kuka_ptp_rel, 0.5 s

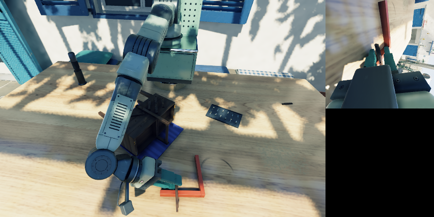R joints 4 95 -13 33 71 86 138, 611 74 30, -10 86 -51, -7 50 86, 23. Camera 816 60 502, -74 -9 -66, -14 99 1

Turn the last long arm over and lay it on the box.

PTP_REL {A1 -11.87, A2 -12.08, A3 -11.12, A4 18.81, A5 -3.39, A6 -14.19, A7 -0.28}
